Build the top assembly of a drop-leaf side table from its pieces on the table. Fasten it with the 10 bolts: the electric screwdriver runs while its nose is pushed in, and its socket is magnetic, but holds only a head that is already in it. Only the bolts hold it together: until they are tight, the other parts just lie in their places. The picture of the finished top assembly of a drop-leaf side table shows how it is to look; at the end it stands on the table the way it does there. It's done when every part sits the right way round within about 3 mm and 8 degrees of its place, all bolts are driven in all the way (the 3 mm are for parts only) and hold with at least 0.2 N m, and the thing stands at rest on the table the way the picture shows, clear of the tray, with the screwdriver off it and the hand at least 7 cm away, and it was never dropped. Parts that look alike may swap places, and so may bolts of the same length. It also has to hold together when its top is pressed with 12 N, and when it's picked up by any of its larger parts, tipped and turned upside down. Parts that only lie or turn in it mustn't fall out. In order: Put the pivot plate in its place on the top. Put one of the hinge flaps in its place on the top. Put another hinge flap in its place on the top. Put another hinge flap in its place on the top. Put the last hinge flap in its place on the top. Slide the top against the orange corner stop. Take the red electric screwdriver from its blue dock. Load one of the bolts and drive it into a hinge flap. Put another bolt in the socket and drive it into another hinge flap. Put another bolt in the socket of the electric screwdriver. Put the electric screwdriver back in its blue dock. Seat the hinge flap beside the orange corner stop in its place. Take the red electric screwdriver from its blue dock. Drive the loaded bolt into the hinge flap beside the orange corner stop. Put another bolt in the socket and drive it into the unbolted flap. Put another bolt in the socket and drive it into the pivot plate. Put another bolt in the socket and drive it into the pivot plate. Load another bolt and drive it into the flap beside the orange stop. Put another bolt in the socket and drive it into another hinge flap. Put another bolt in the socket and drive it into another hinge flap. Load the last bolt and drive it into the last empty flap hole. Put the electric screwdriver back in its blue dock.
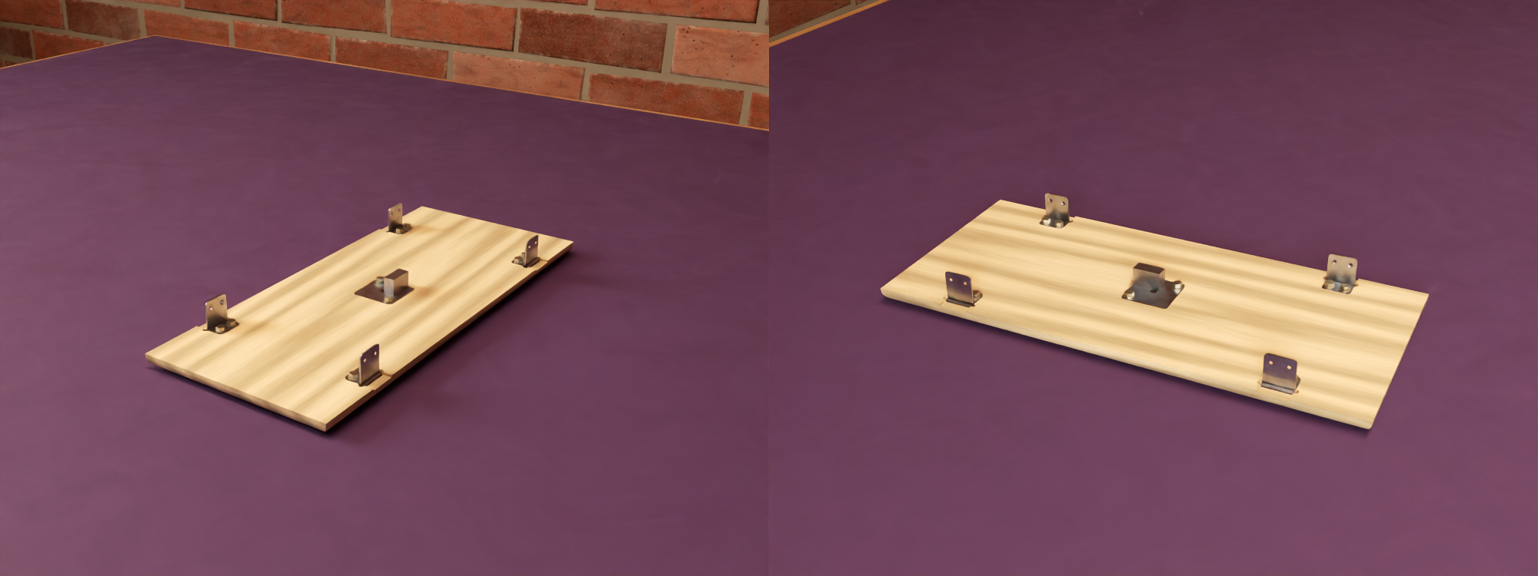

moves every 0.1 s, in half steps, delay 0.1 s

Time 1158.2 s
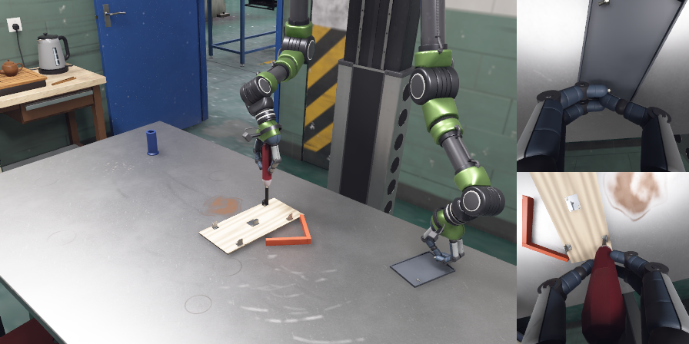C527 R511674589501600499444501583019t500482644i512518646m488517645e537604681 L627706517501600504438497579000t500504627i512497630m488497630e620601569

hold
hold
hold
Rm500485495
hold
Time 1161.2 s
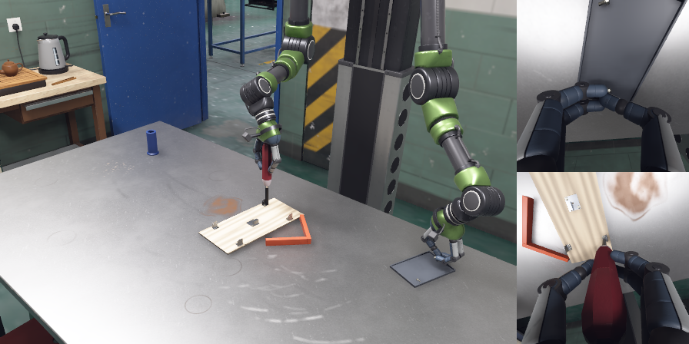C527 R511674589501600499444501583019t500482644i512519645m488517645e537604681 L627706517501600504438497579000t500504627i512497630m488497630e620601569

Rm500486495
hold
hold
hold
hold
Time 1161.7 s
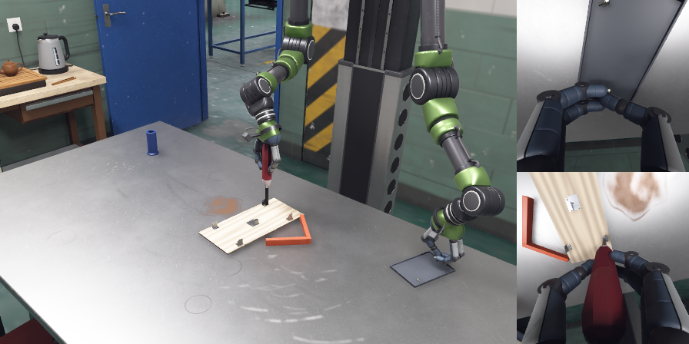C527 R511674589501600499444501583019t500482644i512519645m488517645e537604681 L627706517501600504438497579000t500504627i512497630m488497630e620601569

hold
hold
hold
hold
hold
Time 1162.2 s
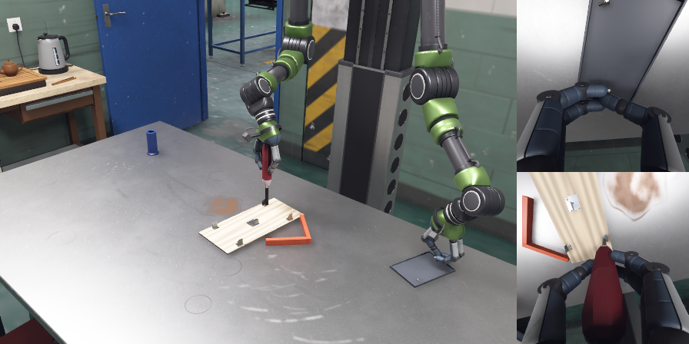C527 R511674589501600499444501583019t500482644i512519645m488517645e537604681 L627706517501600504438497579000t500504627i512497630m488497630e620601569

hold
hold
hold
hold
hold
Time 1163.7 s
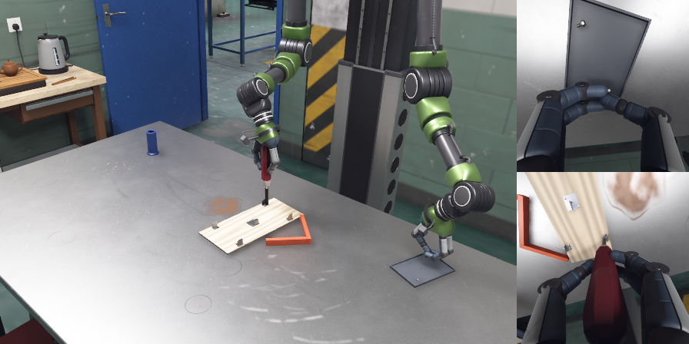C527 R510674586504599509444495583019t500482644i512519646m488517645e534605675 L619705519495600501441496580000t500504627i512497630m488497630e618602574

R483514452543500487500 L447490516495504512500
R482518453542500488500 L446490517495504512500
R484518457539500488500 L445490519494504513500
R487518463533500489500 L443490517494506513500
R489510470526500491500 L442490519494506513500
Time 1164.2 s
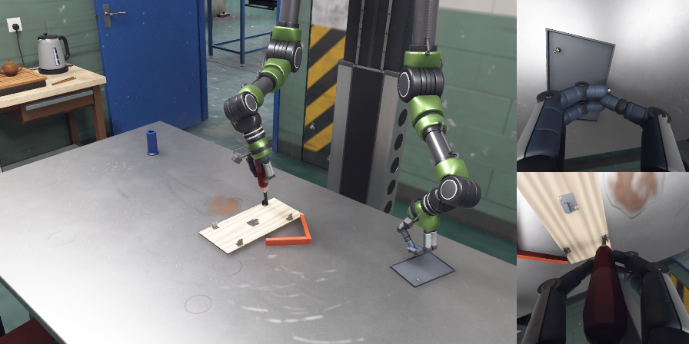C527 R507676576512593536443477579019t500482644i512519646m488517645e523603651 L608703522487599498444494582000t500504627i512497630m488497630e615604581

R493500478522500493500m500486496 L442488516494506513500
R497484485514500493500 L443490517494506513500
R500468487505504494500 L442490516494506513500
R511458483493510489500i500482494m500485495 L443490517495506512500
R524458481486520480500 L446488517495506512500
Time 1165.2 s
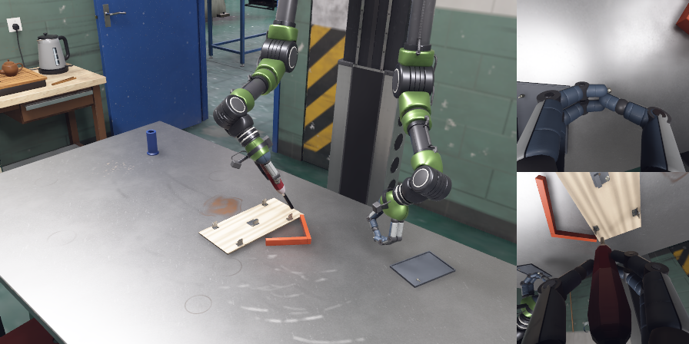C527 R516671564548585520461500592019t500482644i512519646m488518646e519601644 L585699527471595493452492587000t500504627i512497630m488497630e613605591

R584516456454564440500 L460490516496502507500
R580516458456562444500 L466490513496502507500
R579516460459558447500 L467490511498502506500
R567518465465550455500 L474492509498502506500
R554518470473542464500 L479492509
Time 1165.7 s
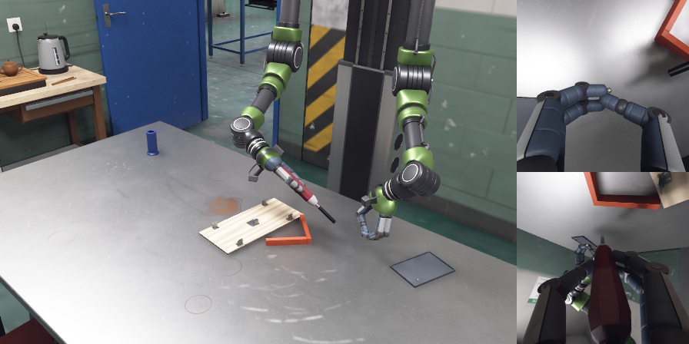C527 R534674554576559472507535593019t500482644i512519646m488518646e524604654 L577697530467594491454492588000t500504627i512497630m488497630e613605594

R539516478481530476500 L485492508
R529514485489520485500 L486492507
R518508491
L495496503
R503500500498502499500
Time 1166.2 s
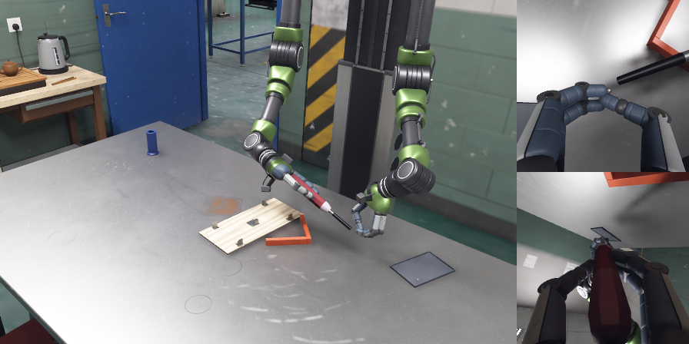C527 R540676550576544453528542586019t500482644i512519646m488518646e525604653 L574696531465593491454491589000t500504627i512497630m488497630e614605596

hold
hold
hold
hold
hold
hold
hold
hold
hold
hold
hold
hold
hold
hold
hold
hold
Rm500484494
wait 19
L499500502
L494500500
L492500501
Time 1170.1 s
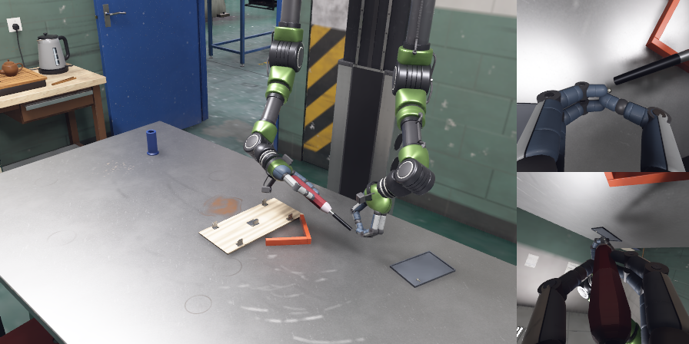C527 R541676550576544453529542586019t500482644i512519646m488518646e525603653 L574696531465593491454491589000t500504627i512497630m488497630e614605596

L490498499
L490498499
Rt500518493 L490498499
Rm500484493 L493496499
hold
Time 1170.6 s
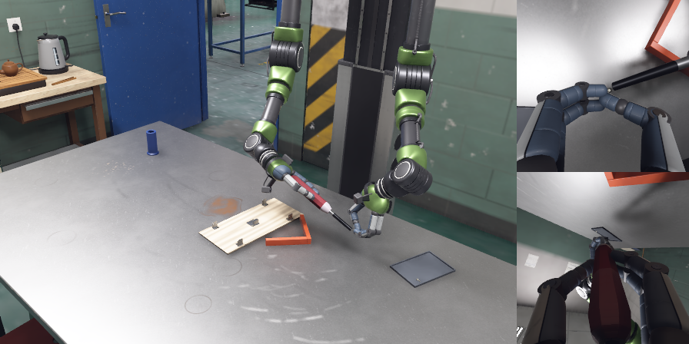C527 R541676550576544453529542586019t500482644i512519646m488518646e525603653 L572696530465593491454491589000t500504627i512497630m488497630e613605595

hold
L500498503500502500500
hold
hold
hold
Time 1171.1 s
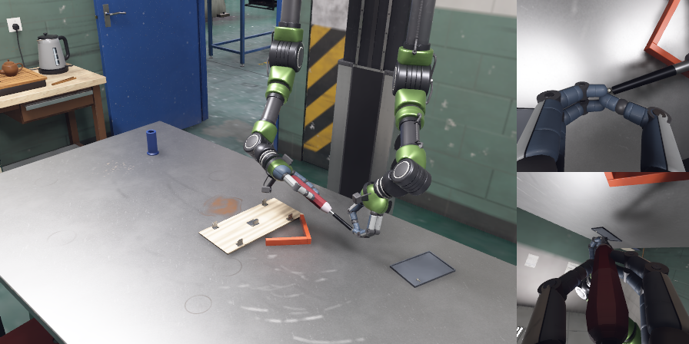C527 R541676550576544453529542586019t500482645i512519646m488517646e525603653 L572696530465593491455491589000t500504627i512497630m488497630e613605595

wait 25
L500500503
L502502504
hold
hold
L502500504
hold
hold
hold
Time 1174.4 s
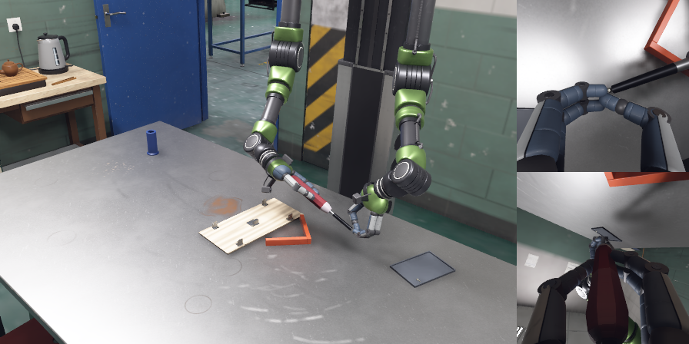C527 R541676550576544453529542586019t500482645i512519646m488517646e525603653 L572696531465593492455491589000t500504627i512497630m488497630e613605595

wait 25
Rm500484493
R502498501501500498500
R504500501505502497500
R504500501507504495500
R503498500
hold
R503498503
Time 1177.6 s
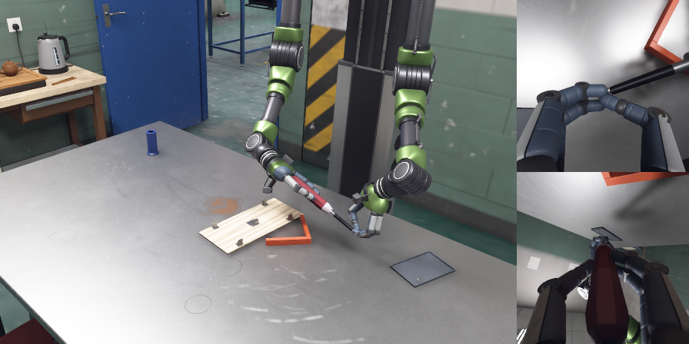C527 R541677549577544453531539587019t500482645i512519646m488517646e526604653 L572696531465593492455491589000t500504627i512497630m488497630e613605595

hold
R502500504
R500500503
R499500502
R498498499
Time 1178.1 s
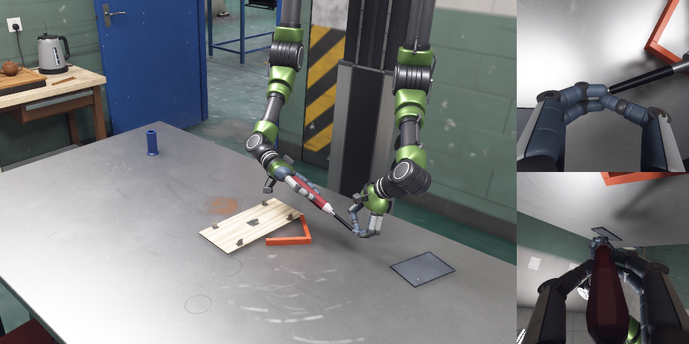C527 R541677549577544453531539587019t500482645i512519646m488517646e526604653 L572696531465593492455491589000t500504627i512496630m488497630e613605595

hold
R501496498
R503496503
hold
R503498505
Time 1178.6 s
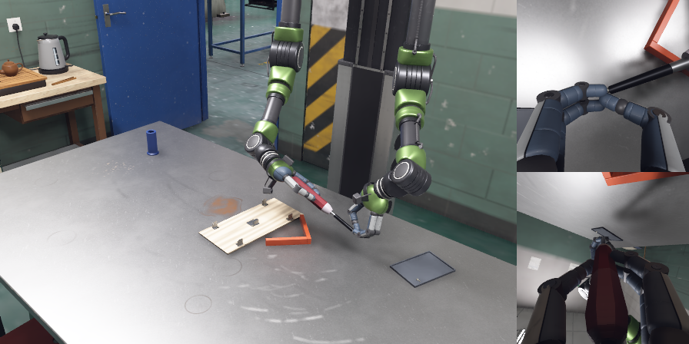C527 R541677549576544453531539587019t500482645i512519646m488517646e526603653 L572696531465593492455491589000t500504628i512496630m488497630e613605595

hold
R502500504
R499502502
hold
R498498499
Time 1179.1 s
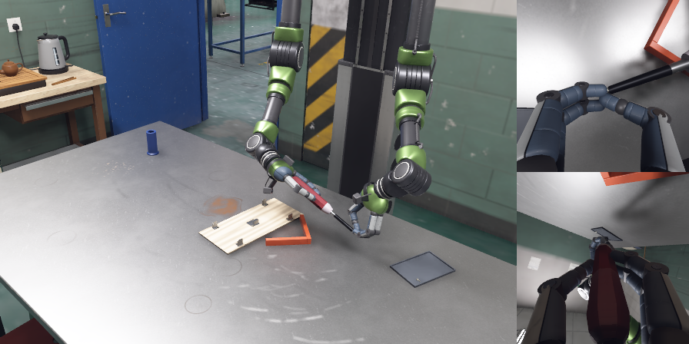C527 R541677549576544453531539587019t500482645i512519646m488517646e526603653 L572696531465593492455491589000t500504628i512496630m488497630e613605595

R500496500
R502496501
R503496503
hold
hold
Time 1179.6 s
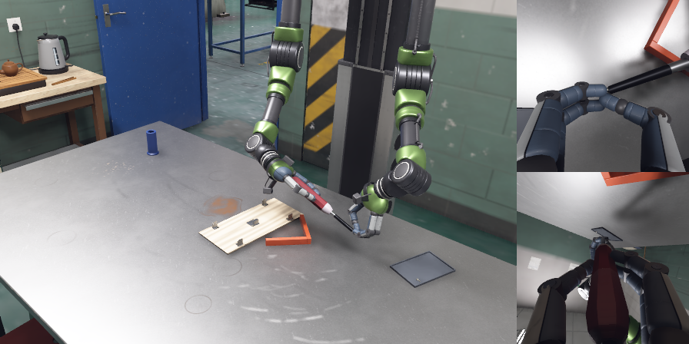C527 R541677549576544453531539587019t500482645i512519646m488517646e526603653 L572696531465593492455491589000t500504628i512496630m488497630e613605595

R502498501
hold
hold
hold
hold
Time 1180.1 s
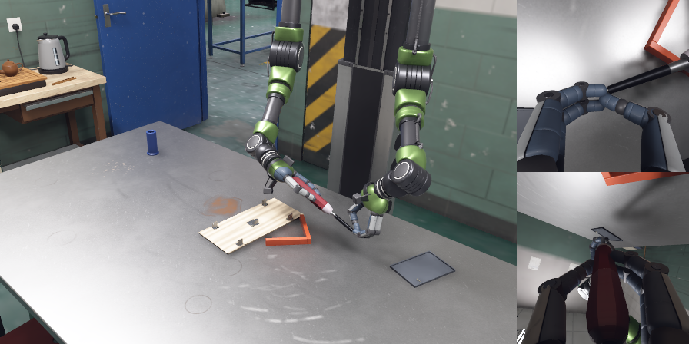C527 R541677549576544453531539587019t500482645i512519646m488517646e526603653 L572696531465593492455491589000t500504628i512496630m488497630e613605595

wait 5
L502500501
L504500498
L507502498
L510504495
L512504495
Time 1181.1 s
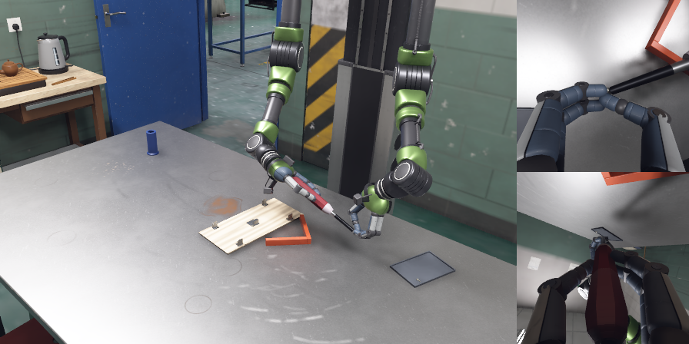C527 R542677549576544453531539587019t500482645i512519646m488517646e526603653 L572697530465593492455491589000t500504628i512496630m488497630e613605594

L512504495
L508504497
hold
hold
hold
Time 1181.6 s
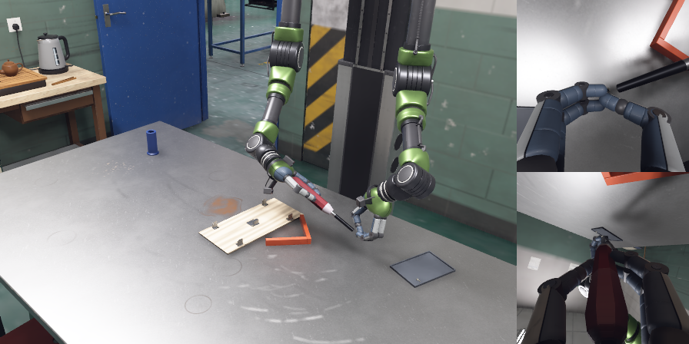C527 R542677549577544453531539587019t500482645i512519646m488517646e526603653 L574698529465593492455491589000t500504628i512496630m488497630e613605593

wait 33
L500498503500500503500
L498496506503502508500
L495494509505504515500
L492492509507506519500
L495492509509506518500
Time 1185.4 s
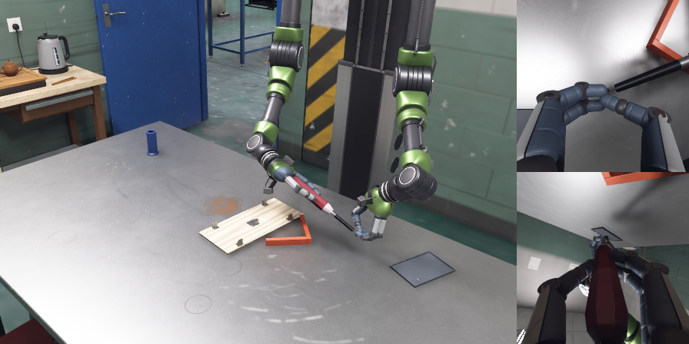C527 R542677549577544453531539587019t500482645i512519646m488517646e526603653 L573697530461592494457488589000t500504628i512496630m488497630e613605592

L496494507505504512500
hold
hold
hold
hold
hold
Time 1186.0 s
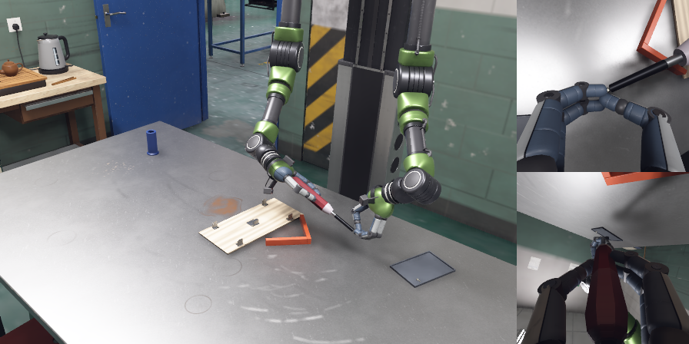C527 R542677549577544453531539587019t500482645i512519646m488517646e526603653 L573697531454589497460482590000t500504628i512496630m488497630e613605590

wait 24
R500498503497500500500
R502498501496498502500
R503498500495498503500
R504496498
hold
R503496503
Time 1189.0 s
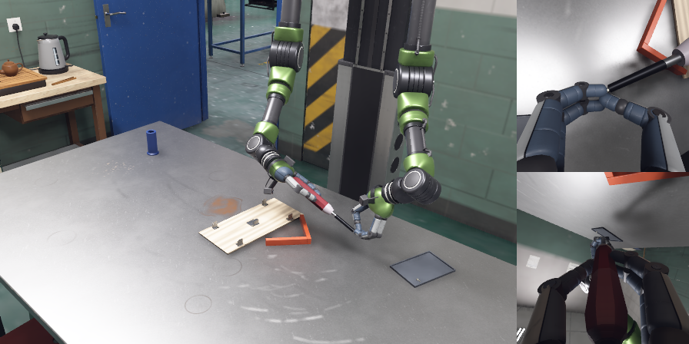C527 R542677549576544452530541586019t500482645i512519646m488517646e525603652 L573697531454589497460482590000t500504628i512496630m488497630e613605590

R502498504
R502500504
Lt500499500m500502499
R499500502
Lt500498499i500502499
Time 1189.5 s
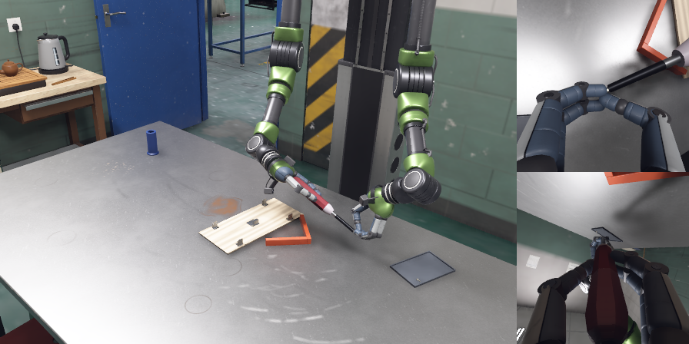C527 R542677549576544452530542586019t500482645i512519646m488517646e526603652 L573697531454589497460482590000t500504628i512496630m488497630e613605590

R500496500
hold
R502494501 Lm500503498
R502496504 Lt500497498i500503498m500504498
hold
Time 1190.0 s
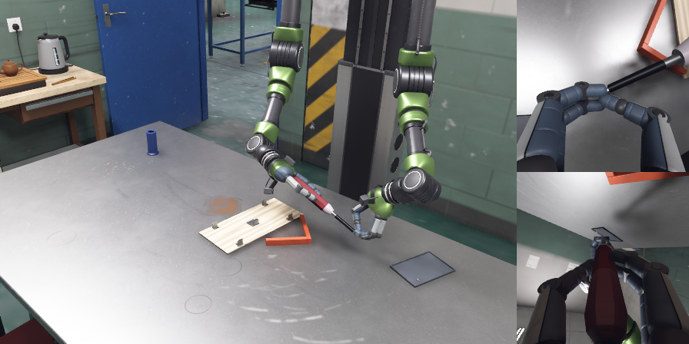C527 R542677549576544452530542586019t500482645i512519646m488517646e525603652 L573697531454589497460482590000t500504628i512496630m488497630e613605590

R503500505
R502500504 Lt500497499
R500502503 Lt500498500i500502499m500502499
R497500500
R496498499496498502500 Lt500499500
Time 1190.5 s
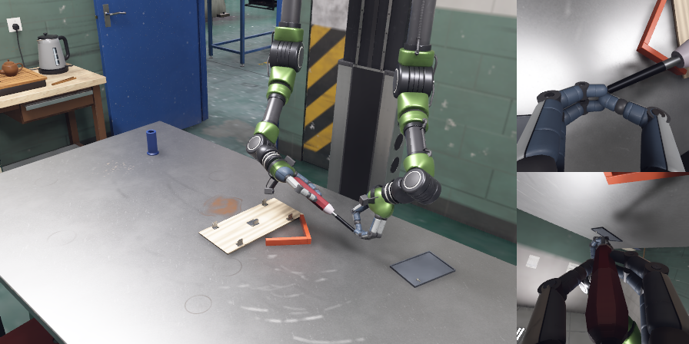C527 R542677549576544452530542586019t500482645i512519646m488517646e526603652 L573697531454589497460482590000t500504628i512497630m488497630e613605590

R498496499490494505500 Li500501499m500502499
R502494501484488510500 Lt500497498i500503498m500505498
R503494503477486515500
R503496505481488513500
R502498504496498502500 Lt500500501i500501499m500501499
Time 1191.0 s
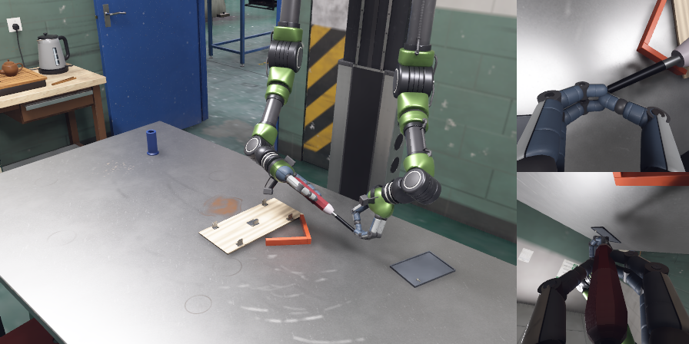C527 R542677549577544453522550583019t500482645i512519646m488517646e524603650 L573697531454589497460482590000t500503628i512497630m488497631e613605590

R502500504515510489500
R500500503527516481500
R499500502531520479500 Lt500496498i500504498m500505498
R497498500534520479500 Lt500499500i500501499m500501499
R500498500527516484500 Lt500498499i500502499m500504498
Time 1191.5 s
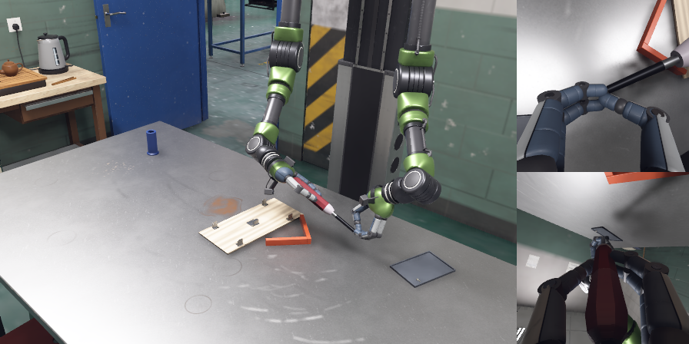C527 R542677549577543453532539587019t500482645i512519646m488517646e525603651 L573697531454589497460482590000t500503628i512497631m488497631e613605590

R500496500510506495500 Lt500501501i500500499m500500499
R502496501495498503500 L500500500
R502498501
R502498501 Lt500499500i500501499m500502499
R502498501496498502500 Li500502499
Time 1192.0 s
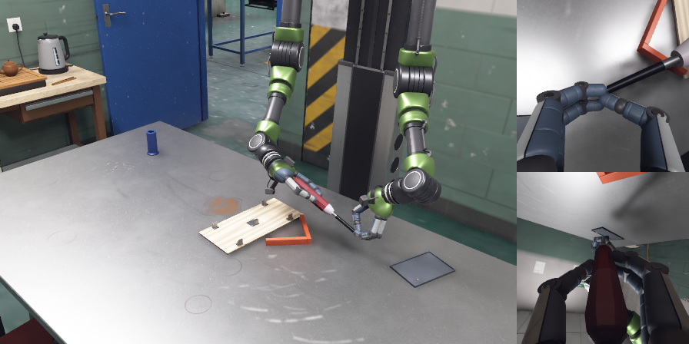C527 R542677548576544452535533587019t500482645i512519646m488517646e526604653 L573697531454589497460482590000t500504629i512496631m488496631e613605589

R503498503 Lt500497498i500505498m500506498
Lt500500499i500502499m500502499
Lt500501500i500501499m500501499
Lt500496497i500504497m500506497
L500498503t500499500i500501499m500501499
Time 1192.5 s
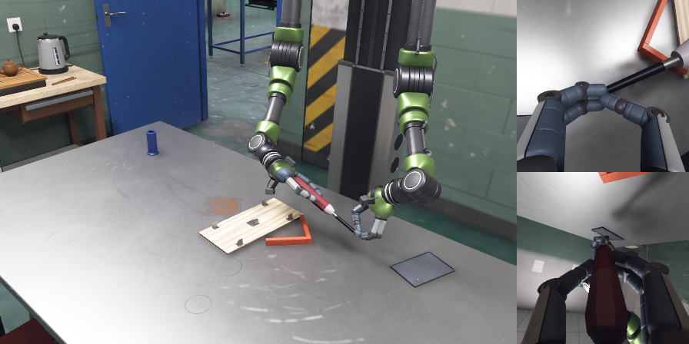C527 R543677548576544452534535587019t500482645i512519646m488517646e526604653 L573697531454589497460482590000t500504628i512496631m488496631e613605589

Lt500496498i500504498m500506498
hold
hold
Lt500498499i500503498m500504498
Lm500503498
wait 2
Ri500483494
hold
Lt500499499
Lt500499500i500502499
L502500501
L503500500m500502499
L507502498
L508504497t500502501i500499500m500498500
R499498502 L512506495m500499499
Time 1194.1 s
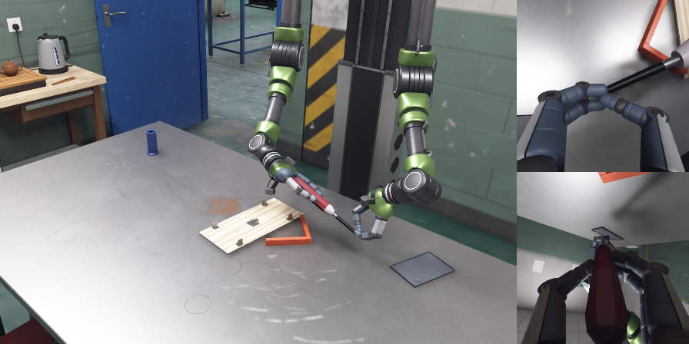C527 R543677548576544452534535587019t500482645i512519646m488517646e526604653 L573697530454589497460482590000t500504629i512497631m488497631e613605589

L512506495t500499500i500502499m500503499
Lt500500501i500500499m500500499
Lt500500501
Lt500501500i500499500
hold
